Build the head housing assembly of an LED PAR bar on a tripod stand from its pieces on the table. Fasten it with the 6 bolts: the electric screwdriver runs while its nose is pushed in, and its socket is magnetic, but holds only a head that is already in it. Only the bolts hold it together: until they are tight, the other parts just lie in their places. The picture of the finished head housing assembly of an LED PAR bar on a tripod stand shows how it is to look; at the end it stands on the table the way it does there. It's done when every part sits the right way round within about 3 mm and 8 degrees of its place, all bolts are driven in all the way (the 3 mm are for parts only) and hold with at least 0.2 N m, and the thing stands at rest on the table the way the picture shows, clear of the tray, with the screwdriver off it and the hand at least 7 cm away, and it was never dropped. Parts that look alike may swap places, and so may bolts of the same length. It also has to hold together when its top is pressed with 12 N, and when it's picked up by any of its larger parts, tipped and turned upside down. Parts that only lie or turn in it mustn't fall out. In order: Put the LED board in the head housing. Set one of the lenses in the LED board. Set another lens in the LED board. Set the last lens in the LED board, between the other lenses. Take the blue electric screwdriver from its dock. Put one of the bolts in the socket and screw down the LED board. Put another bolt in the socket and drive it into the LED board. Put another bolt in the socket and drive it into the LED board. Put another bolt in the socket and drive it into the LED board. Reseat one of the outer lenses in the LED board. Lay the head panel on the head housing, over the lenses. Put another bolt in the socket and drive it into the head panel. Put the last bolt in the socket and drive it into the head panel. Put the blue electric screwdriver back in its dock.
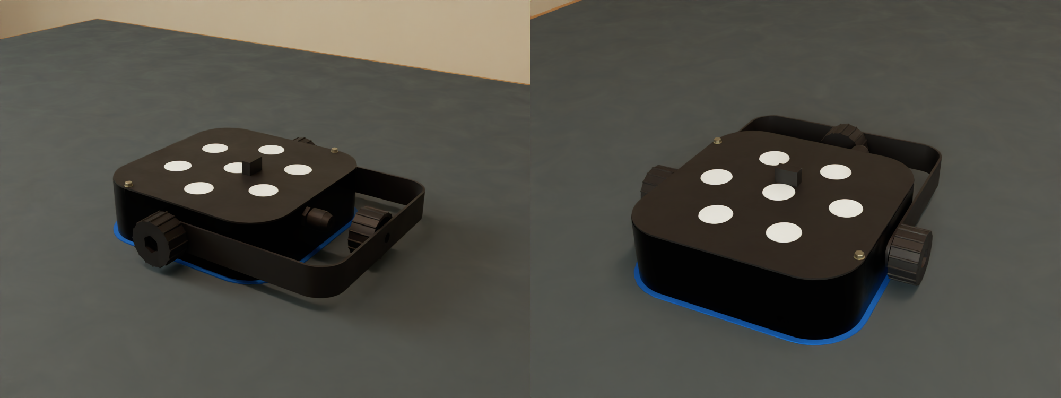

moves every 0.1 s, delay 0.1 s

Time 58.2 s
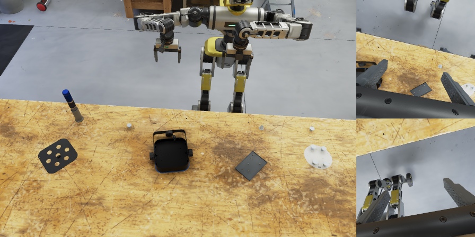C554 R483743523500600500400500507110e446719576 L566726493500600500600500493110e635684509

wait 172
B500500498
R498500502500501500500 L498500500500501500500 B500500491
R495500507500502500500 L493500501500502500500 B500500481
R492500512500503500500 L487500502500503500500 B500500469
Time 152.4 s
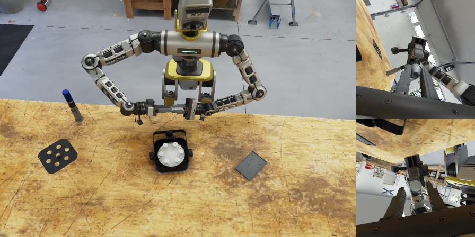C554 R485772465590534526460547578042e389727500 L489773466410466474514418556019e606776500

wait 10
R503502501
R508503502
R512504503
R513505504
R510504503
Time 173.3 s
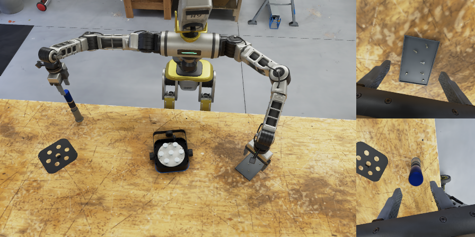C554 R355748476501600499506501600058e382721537 L589792399500600500434500576100e610711463

R497505501
hold
hold
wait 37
R500509500 L500501501500503500500
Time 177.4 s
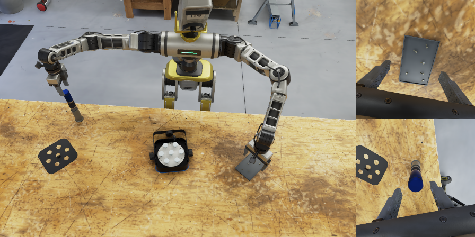C554 R354749476500600500507500600058e382722537 L589792399500600500434500576100e610711463

R499524500 L500501502500508500500
R499535500 L500502503500512499460
R500538500 L499502504500516499460
R500533500 L499504505500518500460
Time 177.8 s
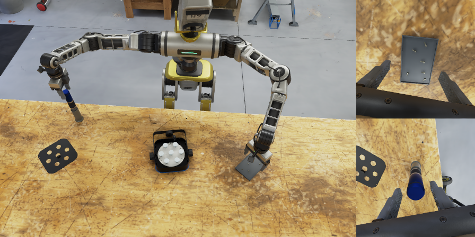C554 R353760476500600500507500600058e382725540 L589793400501600500445500584082e611711464

R500522500 L500505505500518500460
R500512500500500500460 L500507504500518499460
R500505500500500500460 L500507504500519499484
R500501500500500500460 L500508503501519500500
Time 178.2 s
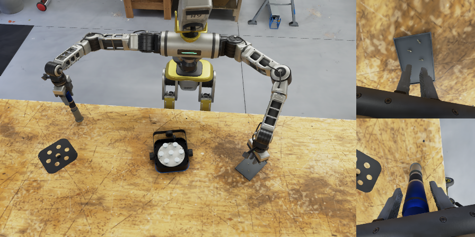C554 R353769476500600500507500600034e383725541 L589795402501600499471501596012e613713465

R500501500500500500490 L500508502501518500500
R500501500500500500490 L499508501500518499500
R500501500500500500490 L499508501500519499500
L500507501500519500500
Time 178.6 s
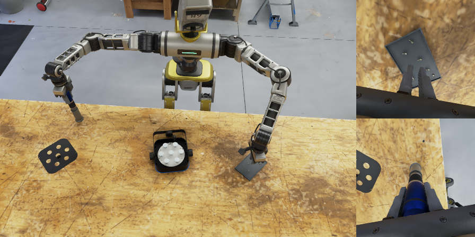C554 R353769476500600500507500600034e383725541 L589798403502600500495500600013e613714465

L500507500500518500500
L500507501500518499500
L500506500500518499500
L500505500500518500500e499500499
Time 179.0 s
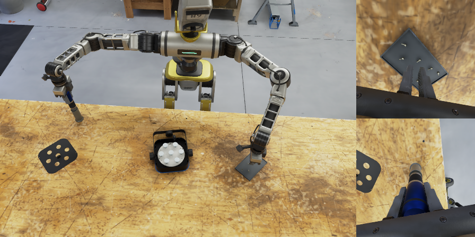C554 R353769476500600500507500600034e383725541 L589802403502600499526500596013e612717464

Re500503500 L500505500500518500500
L500505500500518500500e500502500
Re500504500 L500505500500519499500
L500504500500518499500
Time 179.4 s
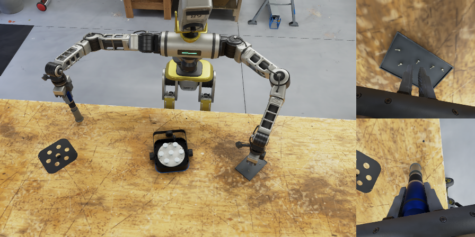C554 R353769476500600500507500600034e383725541 L589804403502600498552500586013e612718464

L500506501500517499500
L500505500500512500500
L500508500500506500500e497501498
Re500500500 L500507499500502500500
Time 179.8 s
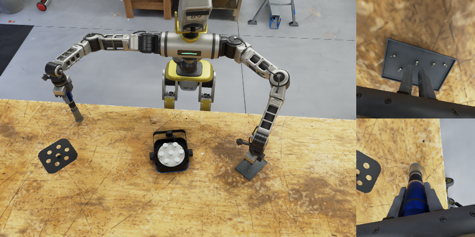C554 R353769476500600500507500600034e383725541 L589806404503600498569500573013e612719464

hold
L500501501500500500500
hold
L500500500
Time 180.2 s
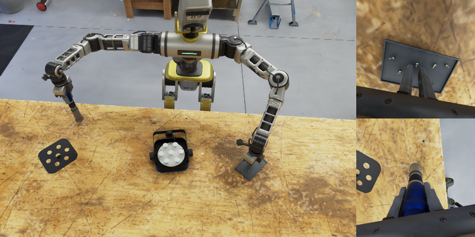C554 R353769476500600500507500600034e383726541 L589808403502600498570500572013e612720464

hold
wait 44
L500501500
L501503499
L501505499
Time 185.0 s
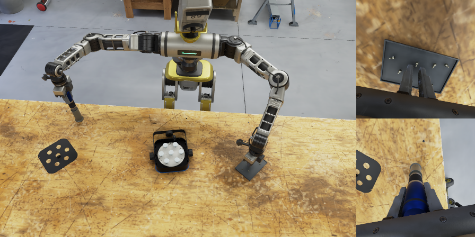C554 R353769476500600500507500600034e383726541 L589808403503600498570500572013e612720464

L500505499
L500504500
hold
L500501500
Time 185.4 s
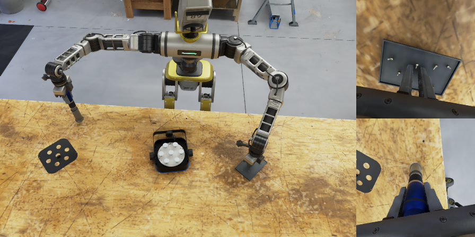C554 R353769476500600500507500600034e383726541 L589810403502600498570500572013e611721464

hold
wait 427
L499500500500500500495
hold
hold
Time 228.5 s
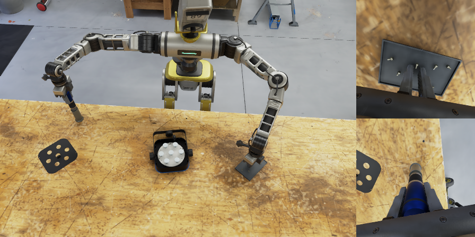C554 R353769476500600500507500600034e383726541 L589810403502600498570500572005e611721464

hold
L499500501
L498500502
L498500502
L499501501
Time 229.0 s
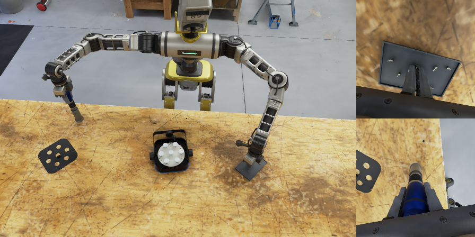C554 R353769476500600500507500600034e383726541 L589810404502600498570500572005e612721464

hold
L500501500
L500501499500500500495
hold
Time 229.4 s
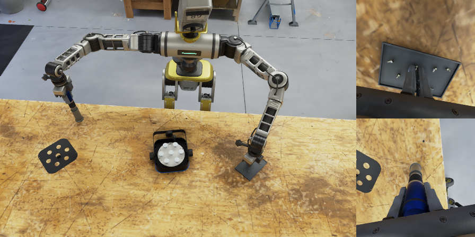C554 R353769476500600500507500600034e383726541 L589810404502600498570500572005e612721464

hold
hold
hold
hold
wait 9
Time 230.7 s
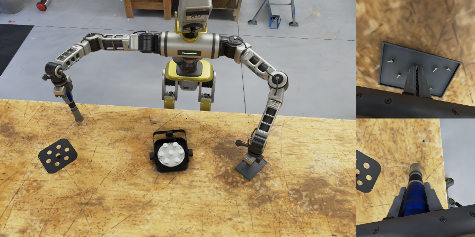C554 R353769476500600500507500600034e383726541 L589810404502600498570500572002e612721464

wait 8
R500497500 L500498500e499494499
R500490500e500489500 L500490500
R500480500e500480500 L499481500
R501474499e500476499 L500478501
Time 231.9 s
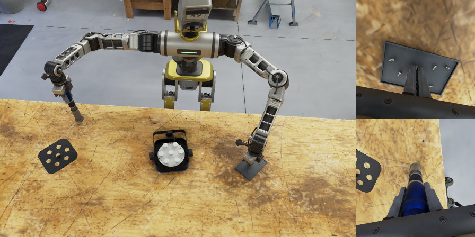C554 R353766476500600500507500600034e383725542 L588807404503600497570500572002e611718463

R500478499e500480500 L500482501
R500486500 L500489500
hold
hold
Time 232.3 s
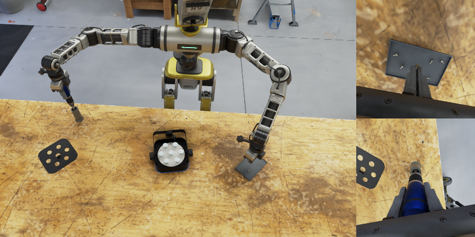C554 R353759477500600500507500600034e383717541 L588801404503600498570500572002e611711464

hold
hold
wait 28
R500497500 L500496500502500502500
R501493500 L499490500505499506500
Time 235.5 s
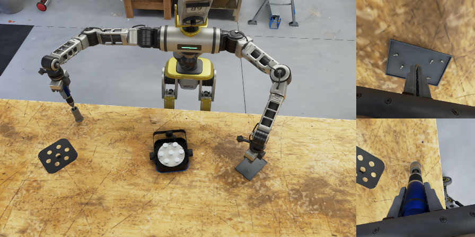C554 R353759476500600500507500600034e383717541 L588801404502600498570500572002e611711464

R501488500 L496482503508499509500
R501484499 L490475507510499512500
R500483500 L482472512511498514500
R500483500 L474476517512498515500
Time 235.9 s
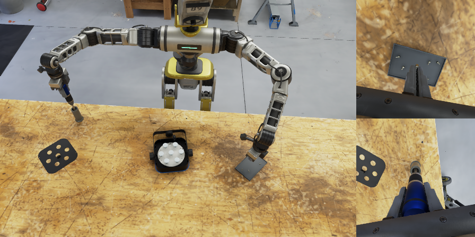C554 R354754476500600500507500600034e382716540 L585792406487599510568502573002e612710464

R500483500 L468482522513498515500
R499483500 L465488524513498515500
R501483500 L464493524512498515500
R505482499 L463497524512498515500
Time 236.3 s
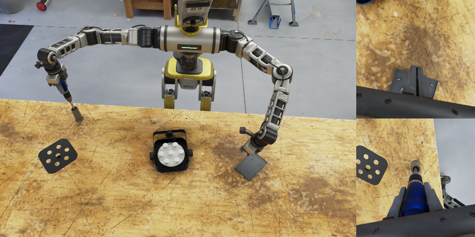C554 R353748476500600500507500600034e382715539 L573785414468591525566503575002e613711465

R513483497 L463500525512498515500e497510498
R527485495e500501500 L463502524513498515500
R540487493 L463503524512498515500e496516498
R547490491 L464505525512498515500
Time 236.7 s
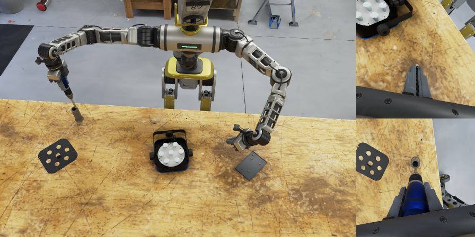C554 R362741475500600500507500600034e382714538 L555785425446574540563503578002e612718464

R551490490 L464503524512498515500
R552494491 L464506524512498515500
R552495490 L464506523512498515500
R552496490 L466508522512498515500
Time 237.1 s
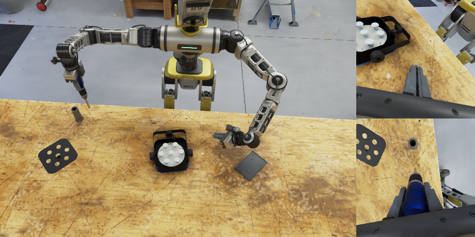C554 R383738471499600500507500600034e382712536 L539787436431552550560503580002e609727464

R553496489 L470507520512498515500
R553496489 L475506517512498515500e487524501
R553497490 L481504513511498513500
R552498490e502480476 L487503509509498511500
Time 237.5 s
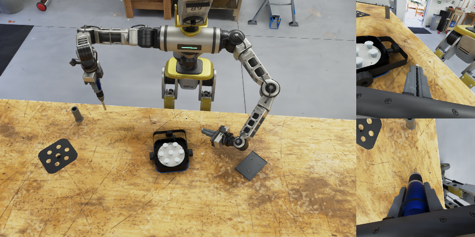C554 R406737467499600500507500600034e382706528 L526790444420525555557501582002e603738465

R552498490 L493502505507499508500
R552498490e507475470 L497501503503500504500
R553499490
R552497490 L501499500500500500500
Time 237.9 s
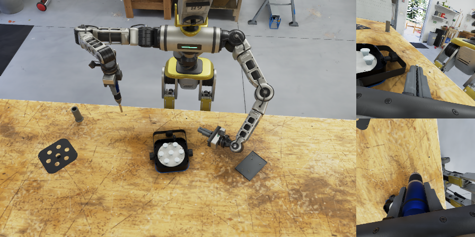C554 R426737463500600500507500600034e383699519 L524790446418513555556500583002e601742465

R553498490
R553499489e522473461
R553499489
R552498488
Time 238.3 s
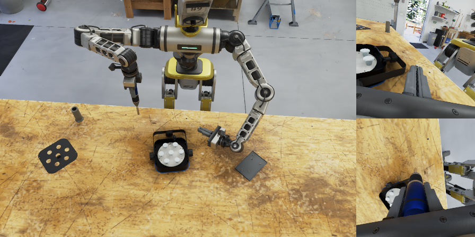C554 R448736459499600500507500600034e391688503 L524790446418513555556500583002e601742465

R553498489e535479462
R553499489
R554499490 L500500500
R554499490e544486468
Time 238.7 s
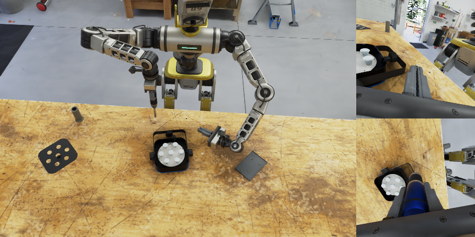C554 R473736455499600500507500600034e410677482 L524790446418513556556500583002e601742465

R553500490
R553501489
R553501489
R553501489e550497481
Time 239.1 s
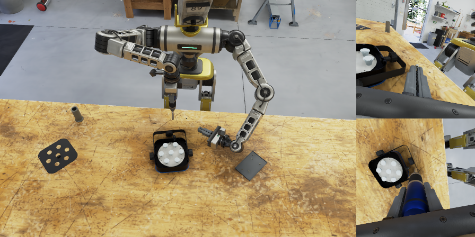C554 R496737451499600501507499600034e431674471 L524790446418513555556500583002e601742465

R551502490
R547503491
R538504492
R527506494
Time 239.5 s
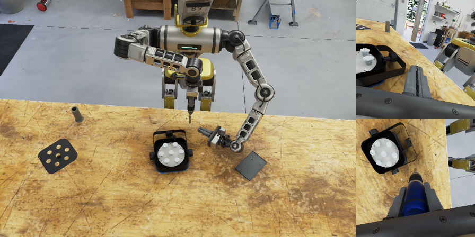C554 R517738447499600501507499600034e450675466 L524790446418513555556500583002e601742465

R516508495
R507508497
R502507499
hold
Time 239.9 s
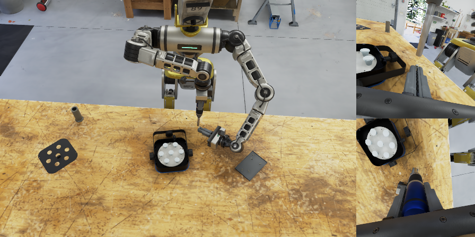C554 R523742446500600500507500600034e454677464 L524790446418513555556500583002e601742465

hold
hold
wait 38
R500500500
R502502499
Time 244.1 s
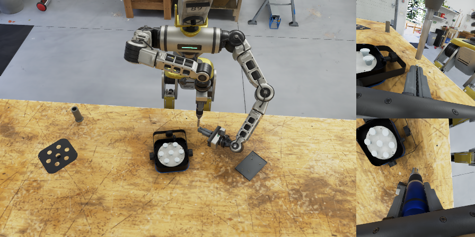C554 R523743446500600500507500600034e454678464 L524790446418513555556500583002e601742465

R503503499
R504504499
R503504499 L500499500
R501504500
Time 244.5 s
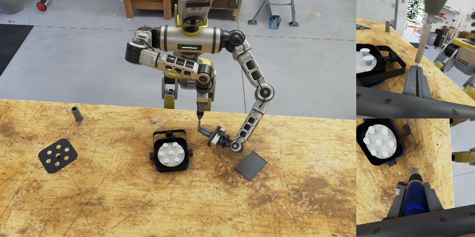C554 R524745445500600500507500600034e455678464 L524790446418513555556500583002e601742465

R500503500500504500500
R500502500500511500500
R500501500500517500500
R500501501500519500500e503493504
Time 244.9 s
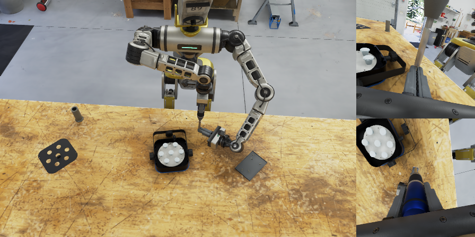C554 R524746445500600500514500599034e456679464 L524790446418514555556500583002e601742465

R500501501500520500500
R500501501500520500500
R500501500500519500500
R500501500500519500500
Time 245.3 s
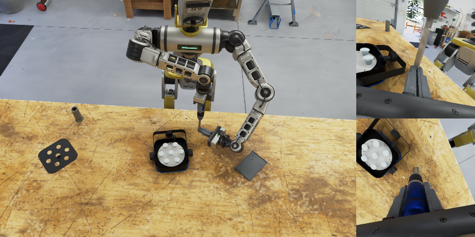C554 R524746445500600500543500590034e457676465 L524790446418514556556500583002e601742465

R500501500500519500500
R500501501500519500500
R500501501500519500500
R500502501501519500500
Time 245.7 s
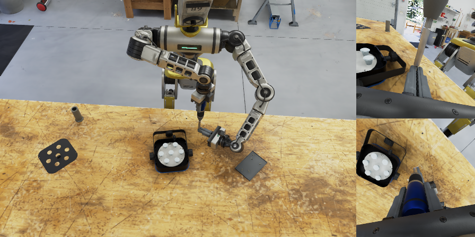C554 R524746445500600500567500574034e458674466 L524790446418514555556500583002e601742465

R500502500501519499500
R500501500500520499500
R500501501500520500500
R500501501500519500500
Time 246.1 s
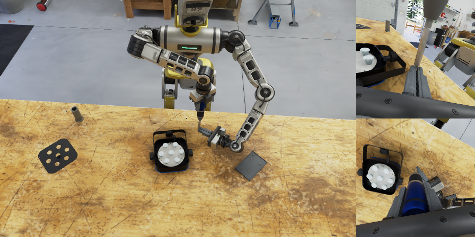C554 R524746445500600500586500552034e458673467 L524790446418514555556500583002e601742465

R500501501500519500500
R500501500500519500500
R500501500500515500500
R500502500500508500500
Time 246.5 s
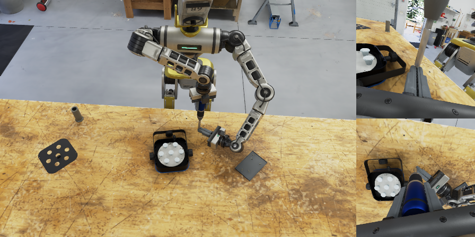C554 R524746445500600500598500522034e459670468 L524790446418514556556500583001e601742465

hold
hold
hold
hold
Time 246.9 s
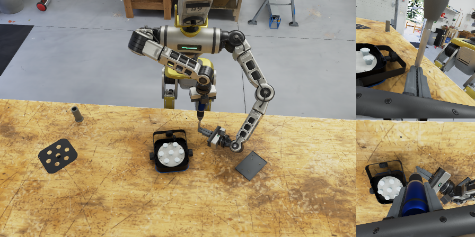C554 R524746445500600500598500518034e459670469 L524790446418514555556500583001e601742465

hold
hold
hold
hold
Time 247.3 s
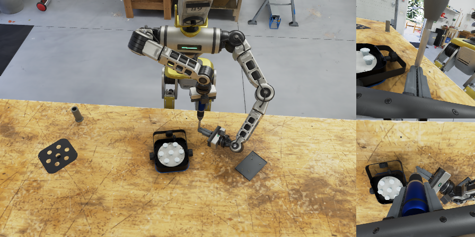C554 R524746445500600500598500518034e459670469 L524790446418514555556500583001e601742465

hold
hold
hold
hold
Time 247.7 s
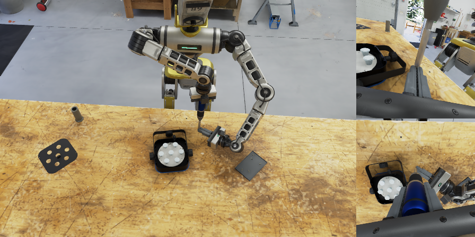C554 R524746445500600500598500518034e459670469 L524790446418514555556500583001e601742465

hold
hold
hold
R500500500
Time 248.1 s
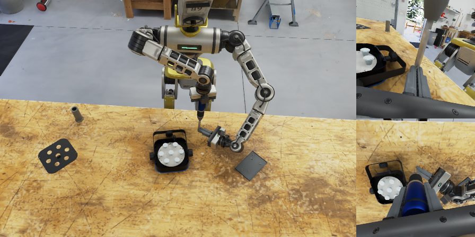C554 R524746445500600500598500518034e459670469 L524790446418514555556500583001e601742465

R500500500500494500500
R500500500500486500500e499501499
R500500500500482499500
R500501500500480499500
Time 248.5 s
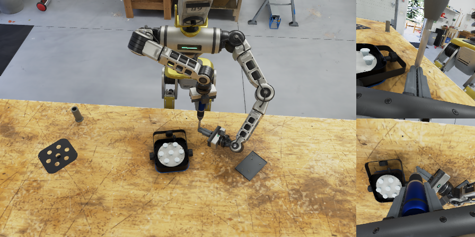C554 R524746445500600500595500530034e459671468 L524790446418514555556500583001e601742465

R500501500500480500500
R500501500500480500500
R500501500500480500500
R500500500500480500500
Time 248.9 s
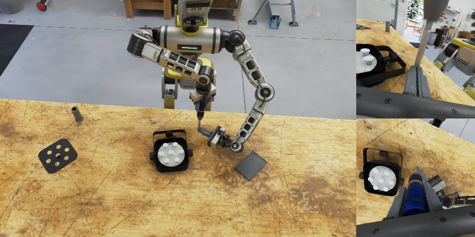C554 R524746445500600500582500557034e458673467 L524790446418513555556500583001e601742465

R500500500500481500500
R500500500500481500500
R500500500500481500500
R500500500500481500500
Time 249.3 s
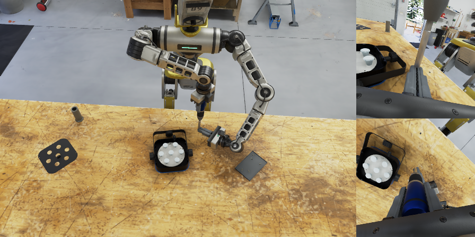C554 R524746445500600500565500576034e457675466 L524790446418513555556500583002e601742465

R500500500500480500500
R500500500500480500500
R500500500500481500500
R500500500500481500500
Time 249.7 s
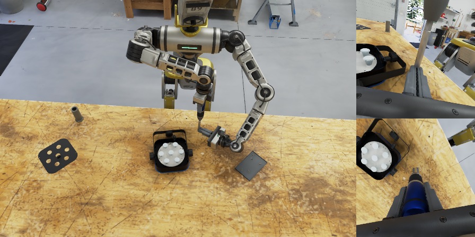C554 R524746445500600500537500593034e456678464 L524790446418513555556500583002e601742465

R500500501500481500500e499501499
R500500500500481500500
R500500500500486500500
R500500500500494500500
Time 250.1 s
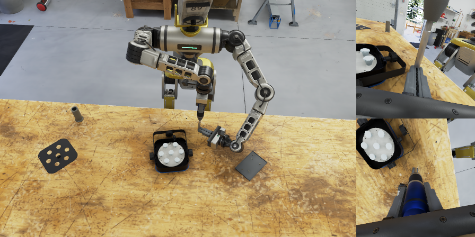C554 R524746445500600500513500599034e456678464 L524790446418513555556500583002e601742465

hold
hold
hold
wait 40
L500500500500500500518
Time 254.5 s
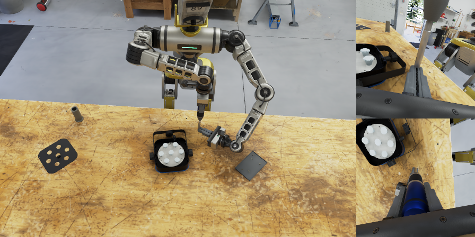C554 R524746445500600500507500600034e456679463 L524790446418513555556500583002e601742465

hold
hold
R500496500 L504503498499500499500
R500492500 L509505495497501497500
